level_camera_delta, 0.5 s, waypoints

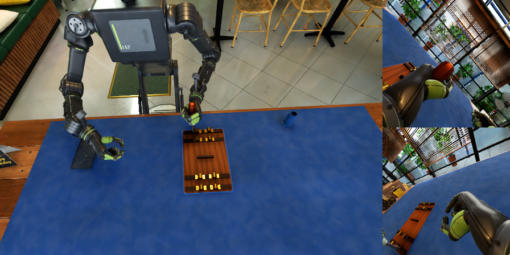R -288 698 339, 90 42 11, 12 0 -99, 2, tips 17 34 107, 18 59 108, 7 43 75, -10 40 66, -21 39 60. L -60 651 445, -75 -2 -66, -66 10 74, 0, tips 35 -63 103, 20 -37 69, 6 -36 69, -9 -32 64, -21 -30 63. Base. Camera 824, -2 85 53, 100 2 0

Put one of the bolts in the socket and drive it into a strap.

R500500500500500500499t500501500i500500500m500500500r500500500l500500500 L501503499500500501500t499498499i501490489m499490488r498489486l500489484 B500500500
